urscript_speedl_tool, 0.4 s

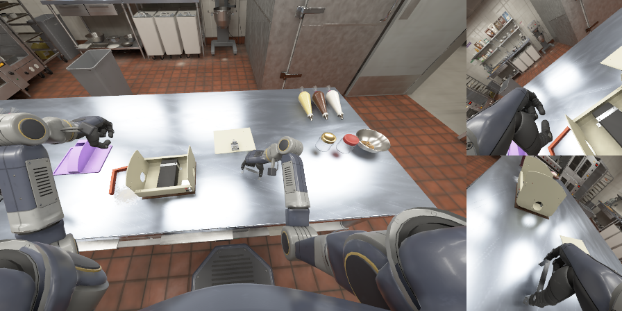R 86 629 374, -2 100 -5, -91 0 42, 48, tips 15 3 126, 15 90 127, 6 44 65, -10 41 57, -21 41 52. L -430 409 367, -1 99 14, 7 14 -99, 3, tips 18 -34 106, 18 -60 108, 6 -44 74, -10 -40 66, -21 -39 60. Base. Camera 672, 0 80 59, 100 0 0

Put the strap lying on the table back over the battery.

speedl(in_tool([0.001, -0.001, -0.009, 0.00, 0.00, 0.00]), a=5) # right
rq_move(165) # right
set_thumb([0.000, 0.000, 0.000]) # right
set_index([0.000, 0.000, 0.000]) # right
set_middle([0.000, 0.003, -0.002]) # right
set_ring([-0.002, 0.002, -0.001]) # right
set_little([-0.001, 0.003, -0.003]) # right
speedl(in_tool([0.000, 0.000, 0.000, 0.00, 0.00, 0.00]), a=5) # left
rq_move(246) # left
set_thumb([0.000, 0.000, 0.000]) # left
set_index([0.000, 0.000, 0.000]) # left
set_middle([0.000, 0.000, 0.000]) # left
set_ring([0.000, 0.000, 0.000]) # left
set_little([0.000, 0.000, 0.000]) # left
set_base([0.000, 0.000, 0.000])
